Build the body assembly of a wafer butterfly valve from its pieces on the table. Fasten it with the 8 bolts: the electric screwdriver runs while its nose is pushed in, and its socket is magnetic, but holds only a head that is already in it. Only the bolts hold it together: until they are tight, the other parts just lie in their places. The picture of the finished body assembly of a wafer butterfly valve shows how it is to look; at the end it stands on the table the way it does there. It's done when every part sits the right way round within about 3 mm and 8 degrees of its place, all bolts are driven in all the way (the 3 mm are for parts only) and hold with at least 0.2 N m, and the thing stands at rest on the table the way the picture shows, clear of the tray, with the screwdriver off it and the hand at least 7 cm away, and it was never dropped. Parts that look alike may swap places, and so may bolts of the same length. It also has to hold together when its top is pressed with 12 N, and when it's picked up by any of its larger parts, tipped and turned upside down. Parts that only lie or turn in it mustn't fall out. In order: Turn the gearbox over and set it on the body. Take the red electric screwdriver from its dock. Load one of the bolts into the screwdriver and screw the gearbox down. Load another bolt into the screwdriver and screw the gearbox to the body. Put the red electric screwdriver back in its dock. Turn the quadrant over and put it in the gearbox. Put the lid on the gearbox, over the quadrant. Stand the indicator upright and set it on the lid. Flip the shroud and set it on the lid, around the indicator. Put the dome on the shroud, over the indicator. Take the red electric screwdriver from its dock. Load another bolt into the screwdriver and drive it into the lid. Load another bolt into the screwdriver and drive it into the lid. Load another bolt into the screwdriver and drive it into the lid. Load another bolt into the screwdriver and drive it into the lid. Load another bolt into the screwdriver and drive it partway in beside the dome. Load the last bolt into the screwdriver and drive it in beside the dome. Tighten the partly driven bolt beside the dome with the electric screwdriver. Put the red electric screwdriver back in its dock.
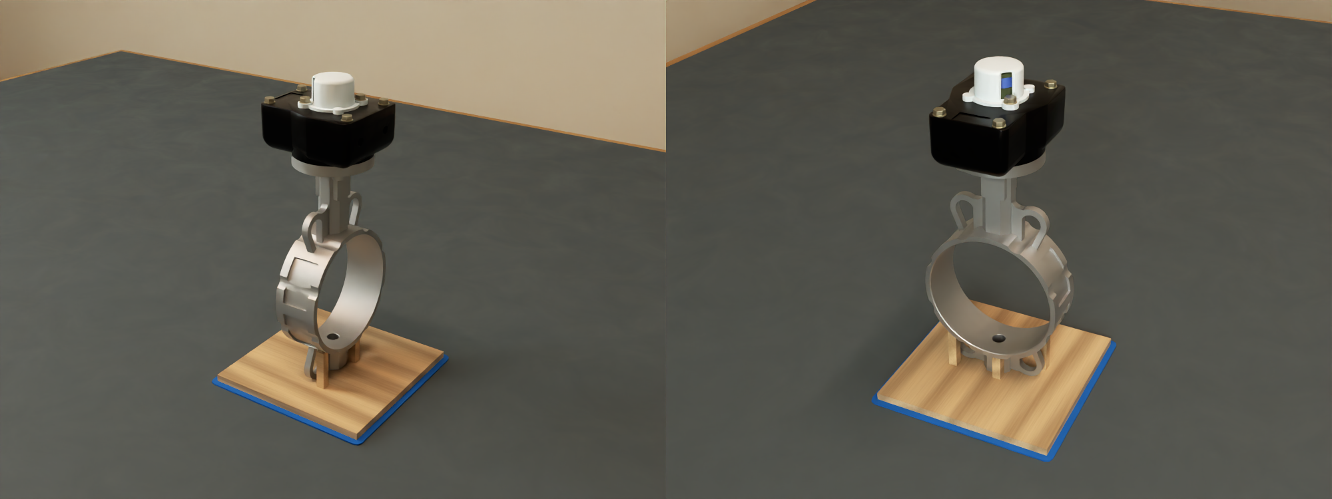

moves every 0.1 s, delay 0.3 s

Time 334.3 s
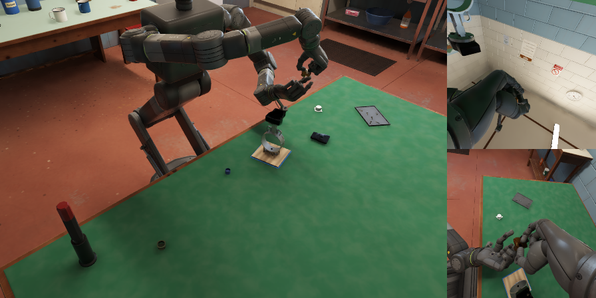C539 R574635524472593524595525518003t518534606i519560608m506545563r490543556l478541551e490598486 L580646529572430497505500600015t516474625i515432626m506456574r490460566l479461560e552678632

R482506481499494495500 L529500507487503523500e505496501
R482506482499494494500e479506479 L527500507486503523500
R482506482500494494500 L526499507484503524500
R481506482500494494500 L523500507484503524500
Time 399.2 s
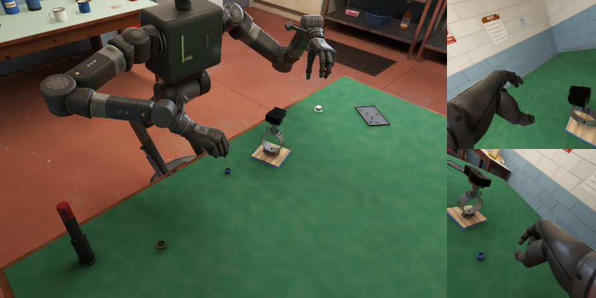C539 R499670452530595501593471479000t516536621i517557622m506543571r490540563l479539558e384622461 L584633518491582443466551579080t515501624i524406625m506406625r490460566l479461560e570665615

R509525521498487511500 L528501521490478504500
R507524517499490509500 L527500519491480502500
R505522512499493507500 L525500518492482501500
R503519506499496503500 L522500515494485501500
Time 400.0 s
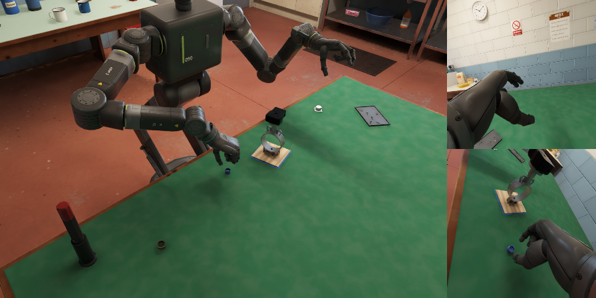C539 R505691467501600501599499516018t515524624i515570625m506544574r490540566l479539560e405628454 L607633533522563425427561530080t515501624i524406625m506406625r490460566l479461560e554680619

hold
hold
hold
hold
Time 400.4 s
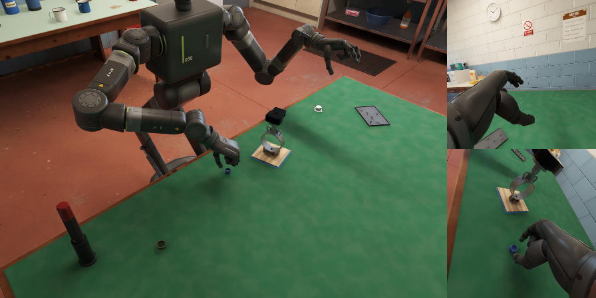C539 R505694467501600500599499516018t515524624i515570625m506544574r490540566l479539560e405629454 L612633536528560425425562521080t515501624i524406625m506406625r490460566l479461560e552681618

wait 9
R500503501
R500512501500499501500
R500516501
R500513501500499501500
R500508501
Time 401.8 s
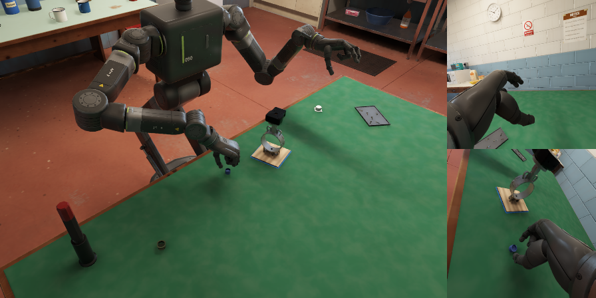C539 R505694467501600500599499516018t515524624i515570625m506544574r490540566l479539560e405629454 L612633536529560425425562521080t515501624i524406625m506406625r490460566l479461560e552682618

R500505501
R500503500
hold
hold
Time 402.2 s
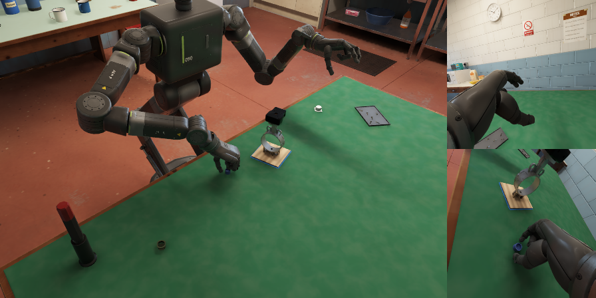C539 R505700467499600501599501517018t515524624i515570625m506544574r490540566l479539560e407632454 L612633536529560425425562521080t515501624i524406625m506406625r490460566l479461560e552682618

Rt500502500i500498500
Rt500504500i500496500
Rt500502500i500499500
Rt500504499i500497499m500500498r500500498l500500498
Rt500504499i500497499m500500497r500500497
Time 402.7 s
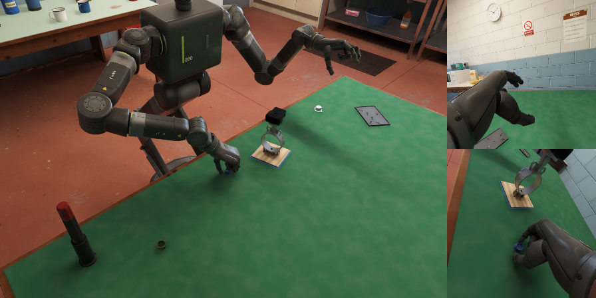C539 R505701467499600501599501517017t515524624i515570625m506544574r490540566l479539560e407632454 L612633536529560425425562521080t515501624i524406625m506406625r490460566l479461560e552682618

Rm500500497r500500497l500500497
Rm500500497r500500497
Rm500500497r500501498l500501498
hold
Rr500501499l500501499
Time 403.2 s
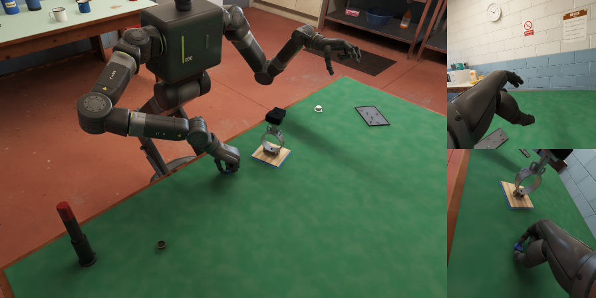C539 R505701467499600500599501517009t515530623i516565624m506544571r490540563l479539557e407632454 L612633536529560425425562521080t515501624i524406625m506406625r490460566l479461560e552682618

Ri500499500m500500499
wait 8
R499495501
R499490501
R500485500t500501500
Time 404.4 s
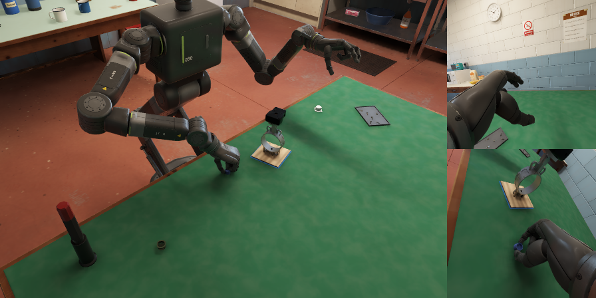C539 R505701467499600500599501517008t516531623i516564624m507544568r490541561l479540555e407632454 L612633536529560425425562521080t515501624i524406625m506406625r490460566l479461560e552682618

R500484500
R500485501
R500489501i500499500
R500493500
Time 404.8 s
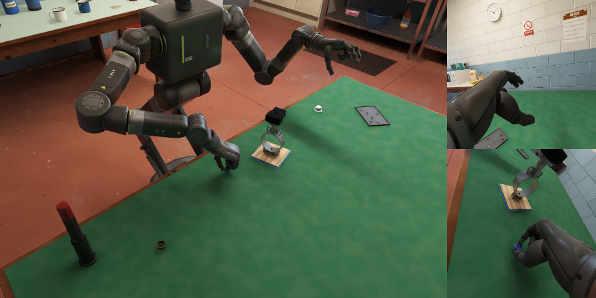C539 R505697467499600500599501517008t516531623i516564624m507544568r490541561l479540555e407631454 L612633536529560425425562521080t515501624i524406625m506406625r490460566l479461560e552682618

hold
hold
hold
hold
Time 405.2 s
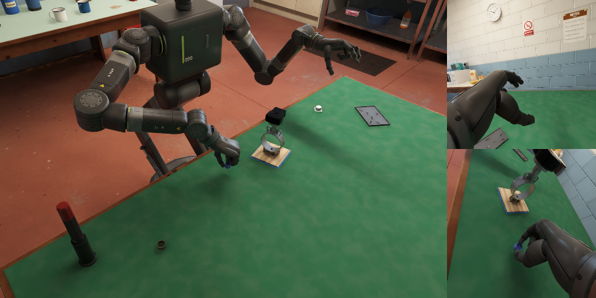C539 R505693467499600500599501517008t516531623i516564624m507544568r490541561l479540555e406629454 L612633536529560425425562521080t515501624i524406625m506406625r490460566l479461560e552682618

hold
R500500501t500498501i500502501m500500502r500500502l500500501
Rt499494501i499505501m500499504r500498503l500499503
Rt499493501i499506501m500499504r500498504l500499504
Rm500499504r500499503
Rt500497500m500500502r500501502
Rm500501502
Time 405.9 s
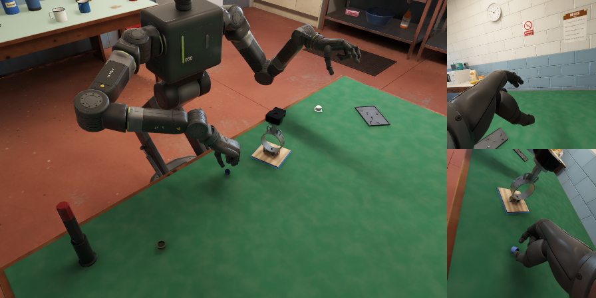C539 R505694467499600500599501517012t515528624i515567625m507543571r490540563l479539557e406629454 L612633536529560425425562521080t515501624i524406625m506406625r490460566l479461560e552682618

hold
hold
R499500500
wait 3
R500500501
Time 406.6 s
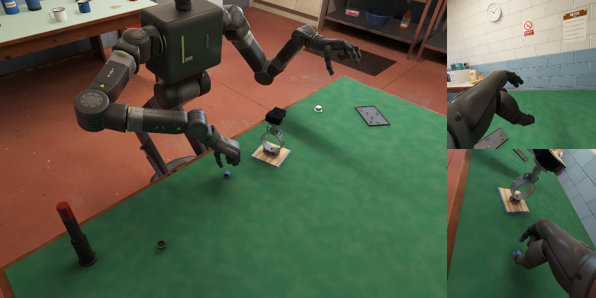C539 R505694467499600500599501517018t515524624i515570626m507544574r490540566l479539559e406629454 L612633536529560425425562521080t515501624i524406625m506406625r490460566l479461560e552682618

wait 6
R500495500
R500489500
R499492500
R499503501e501498500
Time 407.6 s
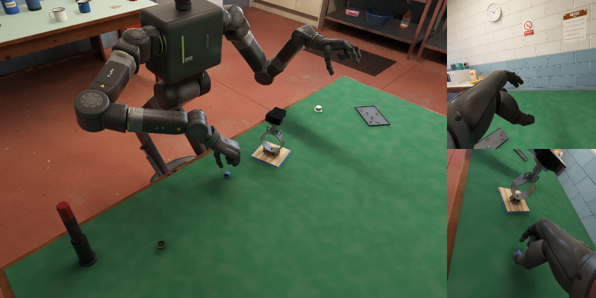C539 R505694467499600500599501517018t515524624i515570626m507544574r490540566l479539559e406630454 L612633536529560425425562521080t515501624i524406625m506406625r490460566l479461560e552682618

R499508501
hold
hold
hold
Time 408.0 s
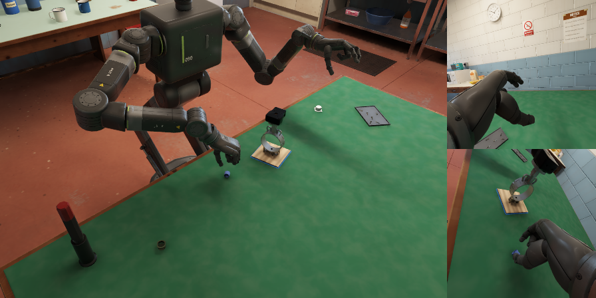C539 R505693467499600500599501517018t515524624i515570626m507544574r490541566l479539559e406629454 L612633536529560425425562521080t515501624i524406625m506406625r490460566l479461560e552681618

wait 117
R499494500501500500500
R499486499502501500500
R499483494508504500500
R498487488515507499500
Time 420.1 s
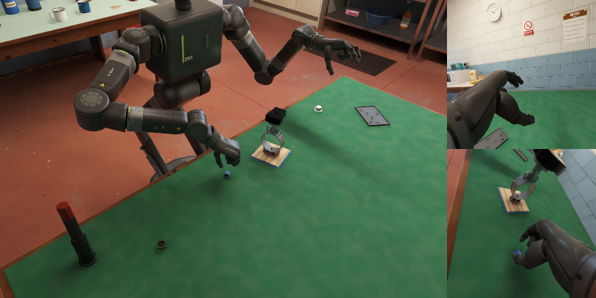C539 R505694467499600500599501517018t515524624i515570626m507544574r490540566l479539559e406629454 L612633536529560425425562521080t515501624i524406625m506406625r490460566l479461560e551681618

R496494482522510499500
R495500480526512499500
R496504480527513499500
R496506482527513498500
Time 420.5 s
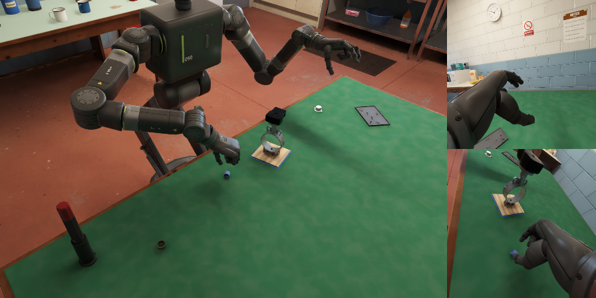C539 R504689464500599515599498510018t515524624i515570626m507544574r490541566l479539559e405627454 L612633536529560425425562521080t515501624i524406625m506406625r490460566l479461560e551681618

R496507484525511498500
R496508485523510499500
R497510489519509499500
R498512494514507499500
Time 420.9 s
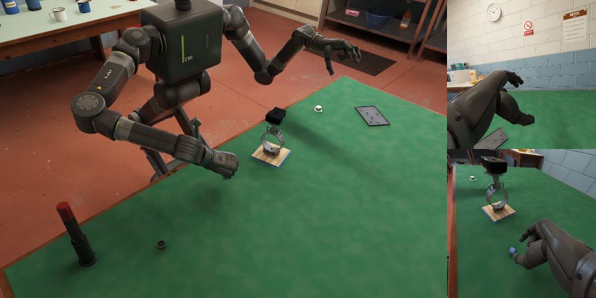C539 R503690458506589546600497494018t515524624i515570626m507544574r490541566l479539559e403632455 L612633536529560425425562521080t515501624i524406625m506406625r490460566l479461560e551681618

R499512500508504500500
R500510506
R501506507501500500500
R501503505
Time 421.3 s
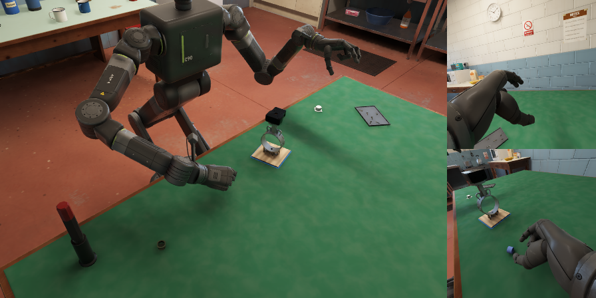C539 R502694454515572568598499480018t515524624i515570626m507544574r490541566l479539559e405639457 L612633536529560425425562521080t515501624i524406625m506406625r490460566l479461560e551681618

hold
hold
hold
hold
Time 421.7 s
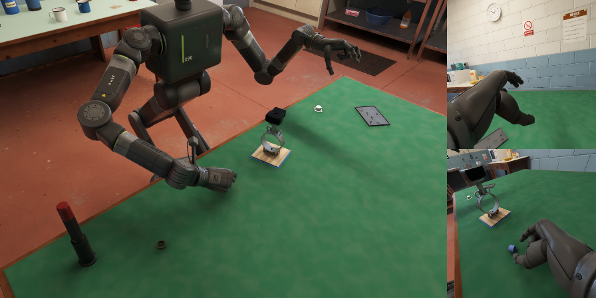C539 R503697456515570569598500480018t515524624i515570626m507544574r490541566l479539559e405641457 L612633536529560425425562521080t515501624i524406625m506406625r490460566l479461560e552681618

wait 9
R500502504
R501506508501500500500
R502509511502500500500e502503500
R502509511
R501507509
R501504506
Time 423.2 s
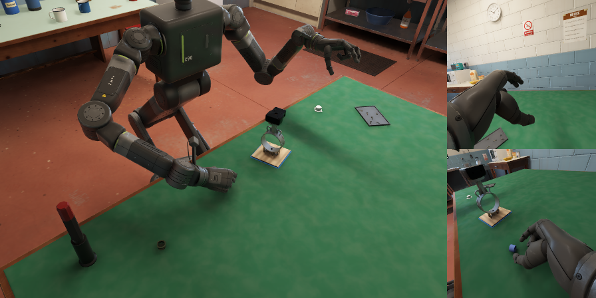C539 R503698457515570570598500480018t515524624i515570626m507544574r490541566l479539559e405641458 L612633536529560425425562521080t515501624i524406625m506406625r490460566l479461560e551681618

R500503504
R500502503
hold
hold
